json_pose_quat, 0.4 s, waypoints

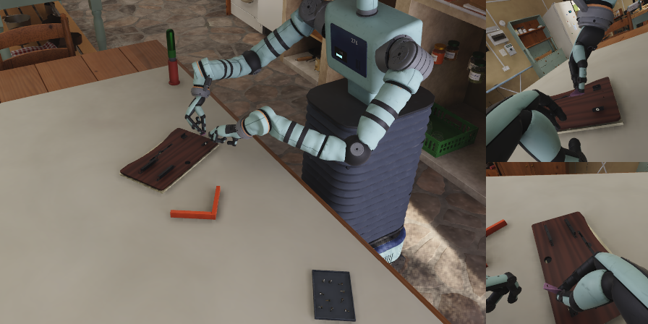R 600 -119 83, -16 69 -71, 89 -21 -41, 0, tips 11 37 103, 14 45 106, 6 38 55. L 568 -42 66, 2 -41 -91, -84 48 -24, 19, tips 14 -18 91, 14 -61 92, 5 -37 62. Base. Camera 1173 1195 1003, -39 -70 -59, -88 48 0
{"right": {"position": [0.600, -0.119, 0.083], "rotation": [0.357, -0.765, -0.519, -0.135], "gripper": 0.000, "thumb": [0.011, 0.037, 0.103], "index": [0.014, 0.045, 0.106], "middle": [0.006, 0.038, 0.055]}, "left": {"position": [0.568, -0.042, 0.066], "rotation": [0.092, 0.472, -0.856, 0.189], "gripper": 0.019, "thumb": [0.014, -0.018, 0.091], "index": [0.014, -0.061, 0.092], "middle": [0.005, -0.037, 0.062]}, "base": [0.000, 0.000, 0.000]}

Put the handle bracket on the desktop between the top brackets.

{"right": {"position": [0.603, -0.159, 0.077], "rotation": [0.248, -0.675, -0.684, -0.122], "thumb": [0.013, 0.041, 0.102], "index": [0.015, 0.040, 0.104], "middle": [0.006, 0.037, 0.055]}, "left": {"index": [0.013, -0.061, 0.092]}}
